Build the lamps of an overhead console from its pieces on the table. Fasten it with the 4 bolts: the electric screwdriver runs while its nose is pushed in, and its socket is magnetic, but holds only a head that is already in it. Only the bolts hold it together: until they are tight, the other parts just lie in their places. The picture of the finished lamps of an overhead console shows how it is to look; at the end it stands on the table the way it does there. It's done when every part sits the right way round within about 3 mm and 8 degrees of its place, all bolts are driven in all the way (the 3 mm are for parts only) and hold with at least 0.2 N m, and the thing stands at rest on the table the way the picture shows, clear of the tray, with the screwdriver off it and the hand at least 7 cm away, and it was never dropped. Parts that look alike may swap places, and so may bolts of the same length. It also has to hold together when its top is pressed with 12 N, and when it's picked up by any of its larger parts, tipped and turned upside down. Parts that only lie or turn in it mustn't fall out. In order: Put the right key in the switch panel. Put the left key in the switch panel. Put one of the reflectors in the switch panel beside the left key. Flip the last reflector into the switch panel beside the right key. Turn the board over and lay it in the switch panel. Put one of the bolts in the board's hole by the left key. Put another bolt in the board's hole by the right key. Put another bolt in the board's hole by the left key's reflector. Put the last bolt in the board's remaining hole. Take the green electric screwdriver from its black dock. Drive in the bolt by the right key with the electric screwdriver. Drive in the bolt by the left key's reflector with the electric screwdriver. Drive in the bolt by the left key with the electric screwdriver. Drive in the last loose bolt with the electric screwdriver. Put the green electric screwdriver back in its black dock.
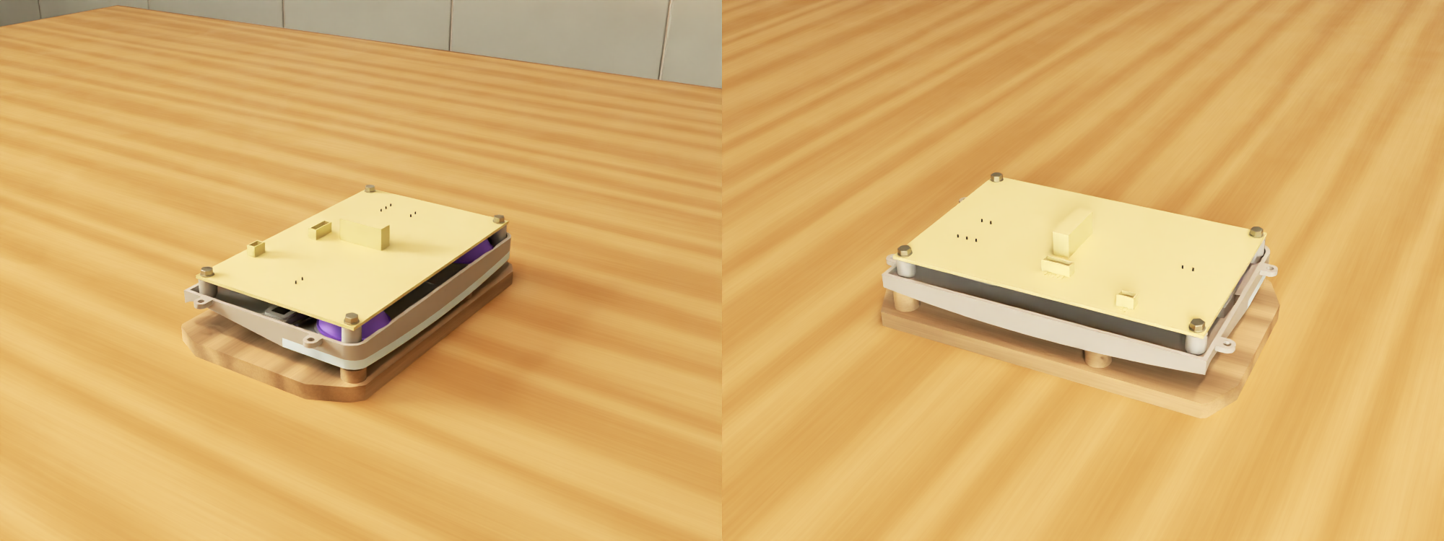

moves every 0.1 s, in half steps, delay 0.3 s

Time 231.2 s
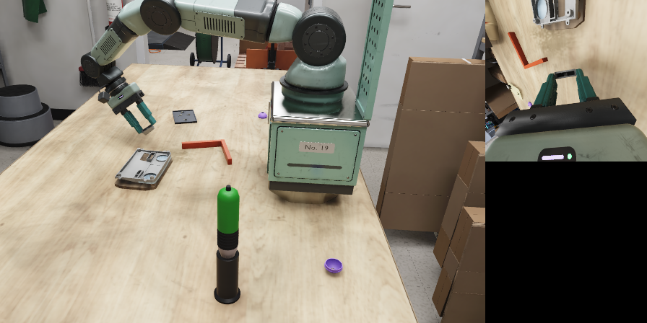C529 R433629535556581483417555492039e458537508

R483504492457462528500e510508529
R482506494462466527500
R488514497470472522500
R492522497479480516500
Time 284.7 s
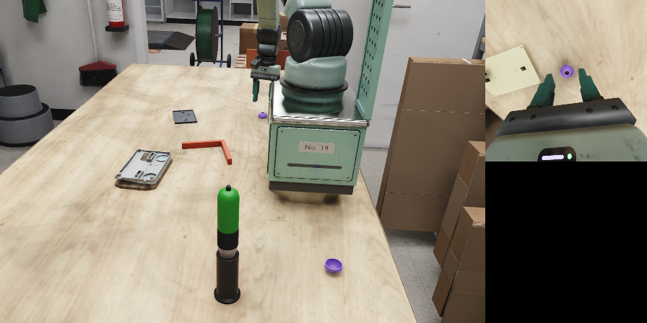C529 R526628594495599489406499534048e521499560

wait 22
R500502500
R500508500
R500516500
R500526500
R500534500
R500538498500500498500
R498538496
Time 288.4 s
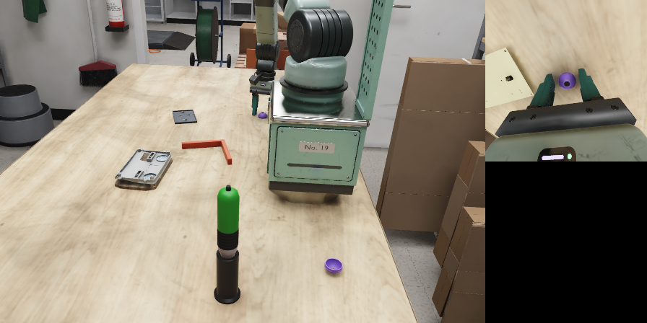C529 R526641593496599489406500535048e521509565

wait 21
R500500500500500500494
hold
hold
R500500500500500500494
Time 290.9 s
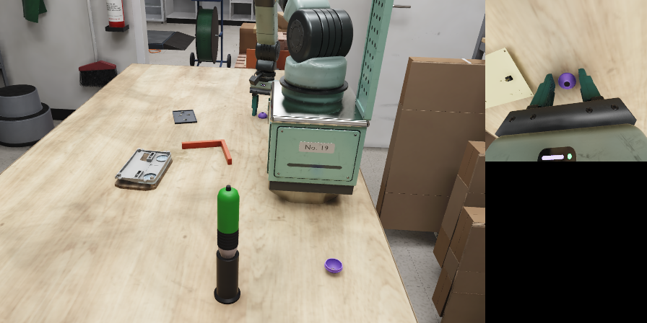C529 R525641593496599489406500535048e522509565

hold
R500500500500500500494
hold
R500500500500500500494
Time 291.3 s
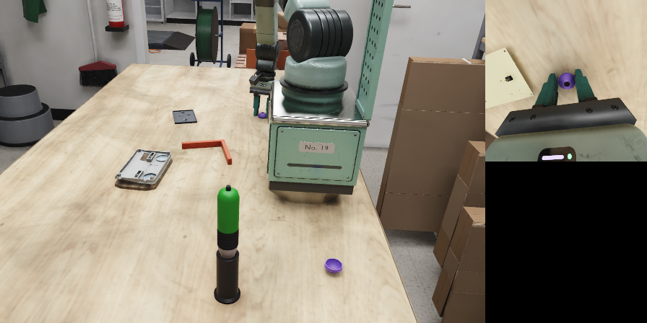C529 R525641593496599489406500535036e522509565

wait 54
R500498500
R500494500
R500488500
R498480502
R496472502
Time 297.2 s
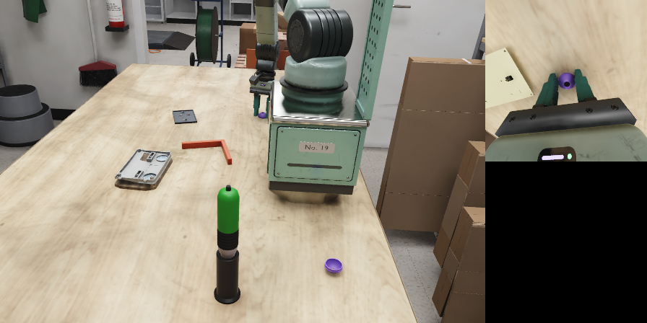C529 R525641593496599489406500535034e522509565

R492466495500502498500
R483464488500506498500
R466470479500510496500
R448474469500514496500
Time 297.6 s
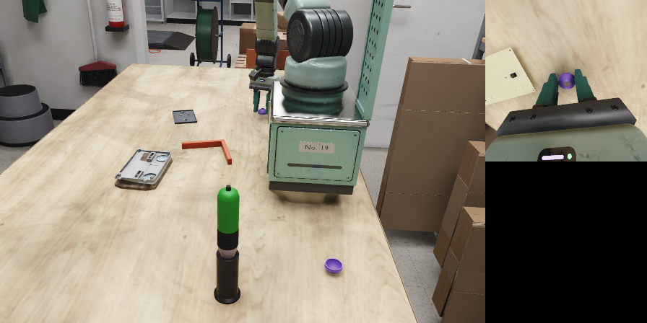C529 R525636594496599490406500535034e521506564

R430482454501520494500
R416488445503524492500
R409496434505528490500
R412498428505530492500
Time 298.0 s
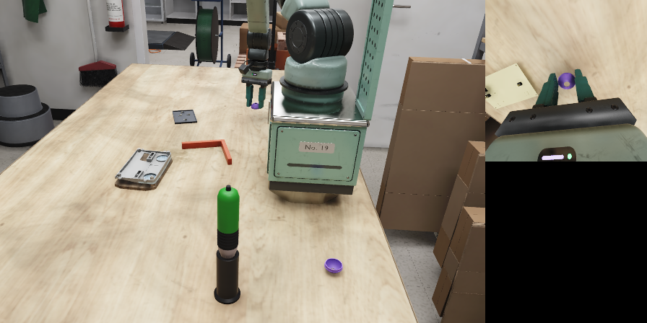C529 R517630589498599490409502542034e515500558

R416502425505530492500
R415504420506530495500
R419502417508532495500
R421498411508532497500
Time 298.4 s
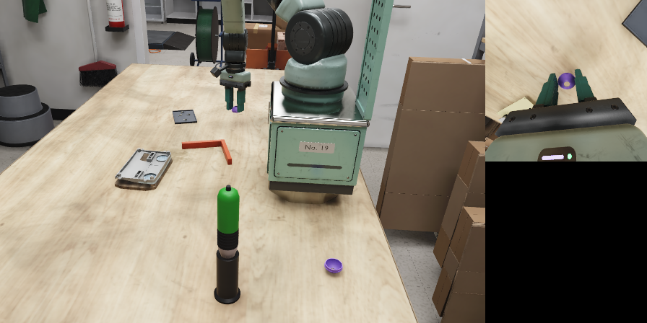C529 R499629575502600493420505560034e498497546

R425498413508532497500
R423498411508532499500
R429500412508534499500
R435498414508534501500
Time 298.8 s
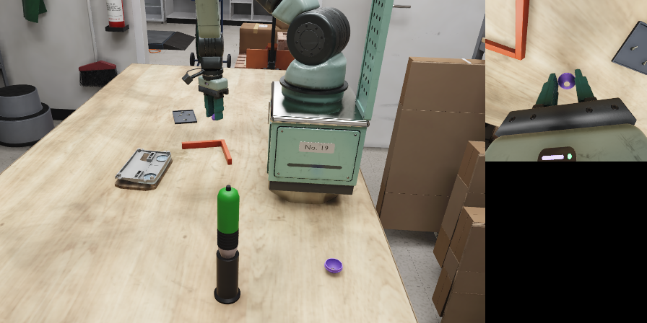C529 R482629558504600498436504577034e484496529

R439496410510534503500
R444494409510532503500
R444496409508532505500
R444500405508532505500
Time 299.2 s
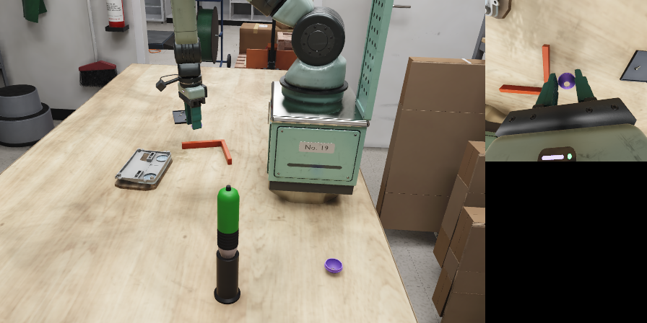C529 R467629539505600503456500590034e473496507

R448502405507532507500
R457506414507528507500
R463510422505524506500
R473514439503518506500
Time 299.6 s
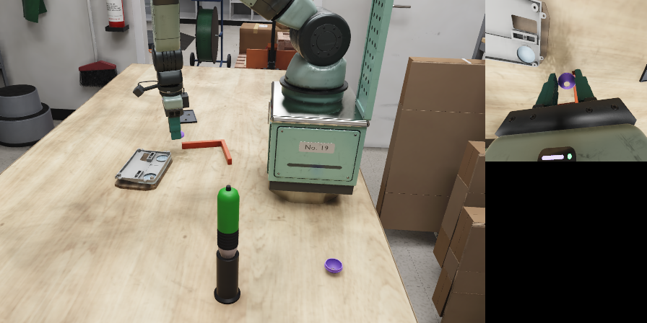C529 R456628520503600508478493597034e470497483

R484514458502512504500
R490514473
R495512488500502500500
R497508494
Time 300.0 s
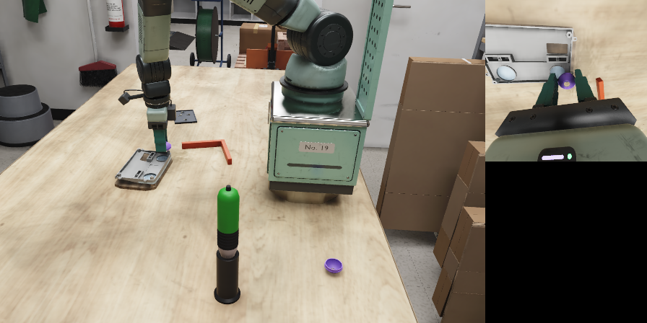C529 R449631505500599511494489599034e470501466

R498504498
R498502500
hold
R500500500
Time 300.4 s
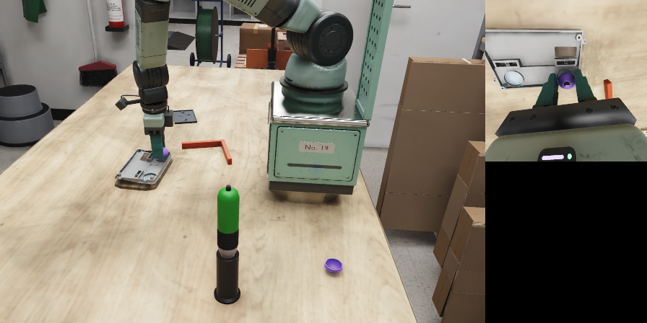C529 R448633503500599511496489599034e469503462

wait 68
R500502500500502500500
R500506500
R500506498
R500506498498500500500
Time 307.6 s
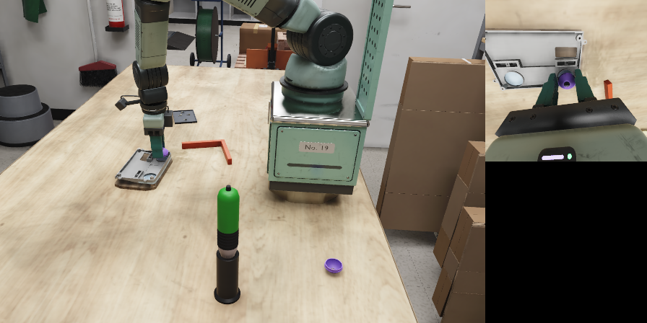C529 R447633503500599511496489599034e469503462

R500504500
R500504500
R500504498
R500504500
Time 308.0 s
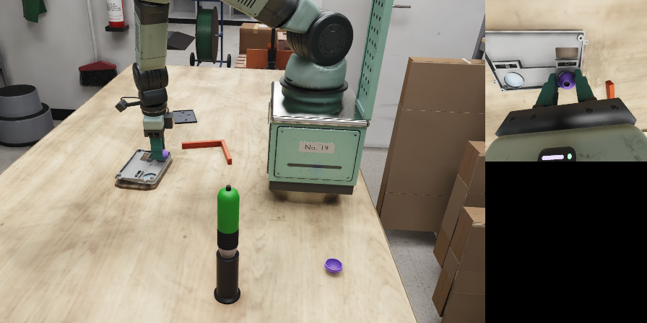C529 R447634503500599511497489599034e469504463

R500504500
R500504500
R500504500
R500504502
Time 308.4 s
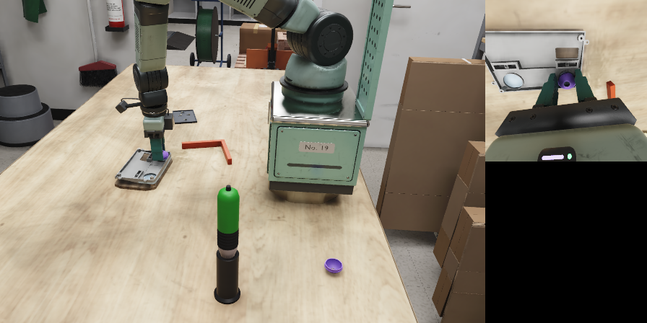C529 R447635503500599510497490599034e468505464

R500500500
hold
hold
hold
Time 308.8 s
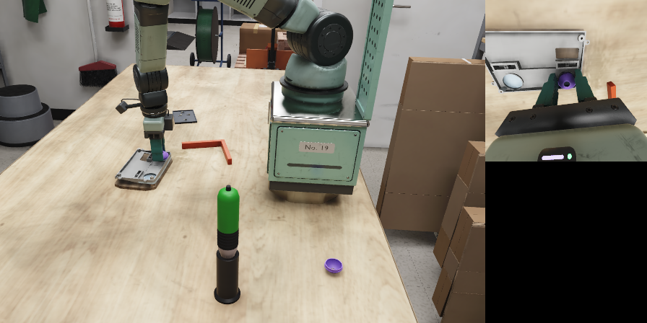C529 R447635503500599510497490599034e468505464

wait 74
R500500502
hold
R500502502
R500504500
R500504500
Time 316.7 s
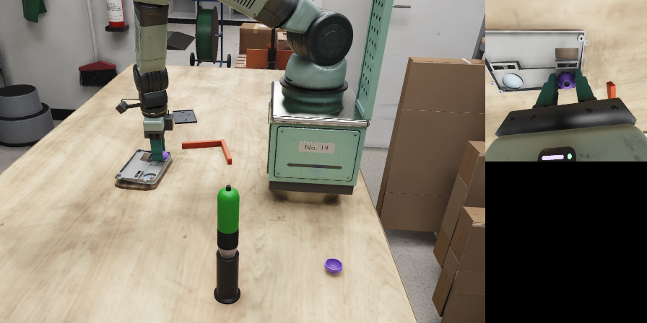C529 R447635503500599510497490599034e468505464

R500504500
hold
R500502500
hold
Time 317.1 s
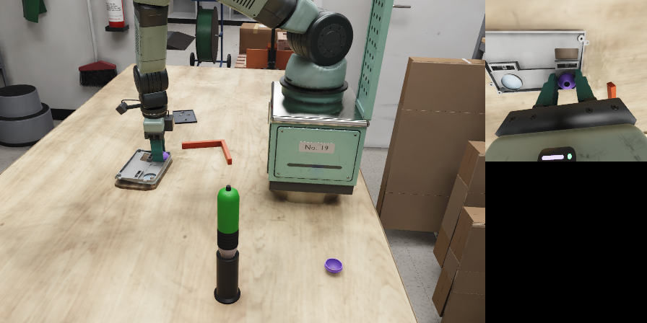C529 R447636503500599510497490599034e468505464

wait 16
R500502500
hold
R498502498
hold
R498502498500500500514
R498502498500500500506
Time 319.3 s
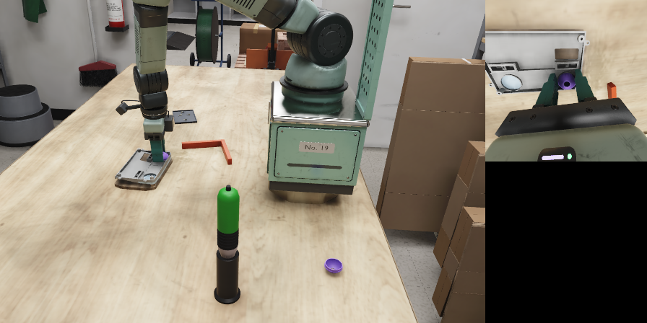C529 R447636503500599511497489599034e468506464

hold
hold
hold
hold
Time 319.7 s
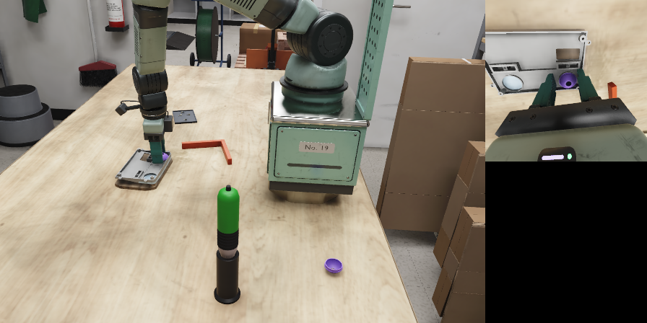C529 R447636502501599511497489599040e468506463

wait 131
R498496500
R498490500
R500480500
R500474498
R501468492498496502500
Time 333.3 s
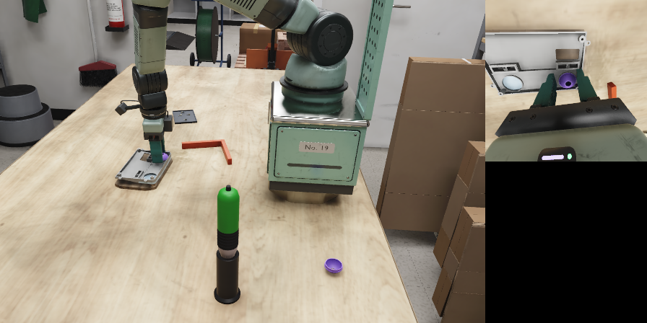C529 R447636502501599511497489599040e468506463

R502466480496490502500
R497468460494482501500
R497476438490472501500
R501484416486460503500
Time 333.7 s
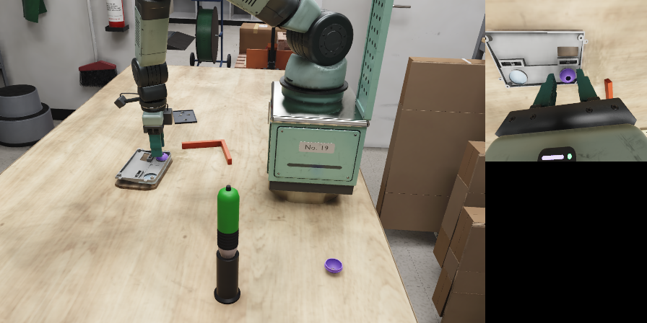C529 R447630501500600510495490599040e470502462

R507492400482452502504
R515500391480448502500
R524504384478444504500
R532500386478442504500
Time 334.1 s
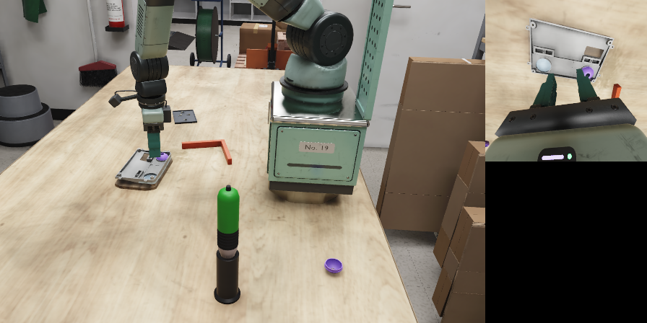C529 R447625487496600502473497596040e475495461

R538496385478440504500
R546496386478442502500
R552498386478442502500
R558498389476442502500
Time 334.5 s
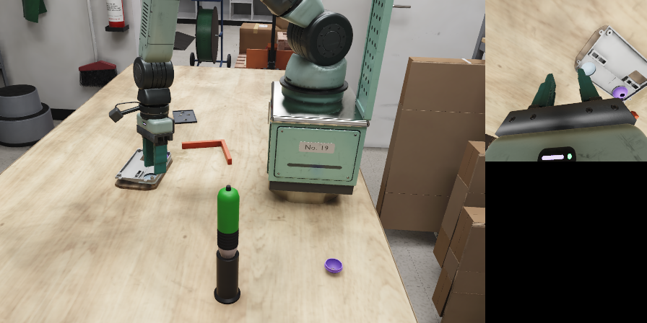C529 R452626464497599485437509577044e477490466

R561498397476442500500
R571500400474440500500
R578502408474442500500
R588502415474442500500
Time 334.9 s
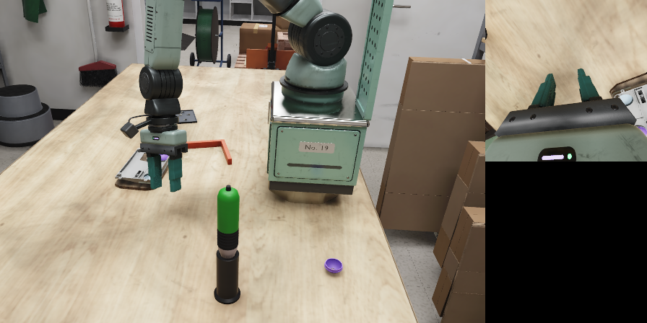C529 R463625440504595470411517543044e477490470

R593502424474442498500
R597502426472442496500e482536476
R598500432472442496504
R604498439472442496500
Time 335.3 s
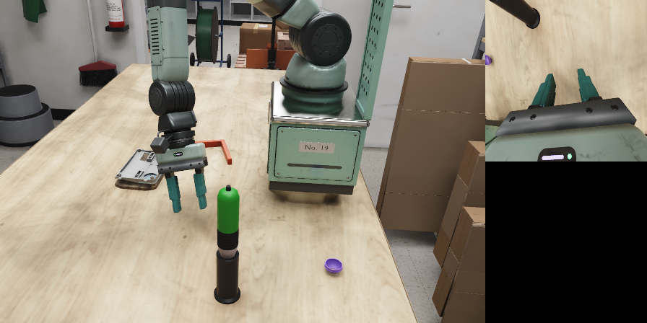C529 R479625421519589459402521499044e473495471

R611496447472440494500
R612498457472442494500
R616498462471444491500
R619496468471444489500
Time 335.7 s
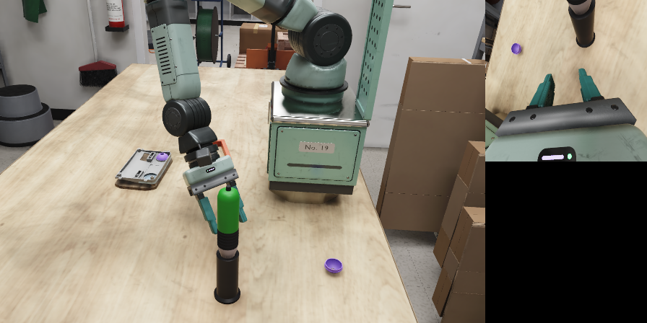C529 R500625408540580455413518455048e469502466

R614494478473446490500
R605498489475452490503
R589504496479460488500
R566508502485470491500
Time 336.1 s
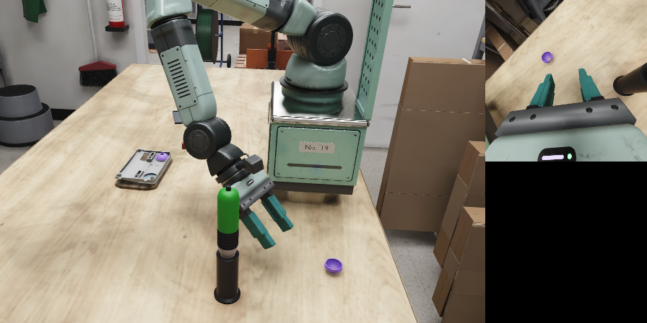C529 R524625400562568461439510421048e467511456

R544510504491480493496
R524510502494490497500
R510510501
hold
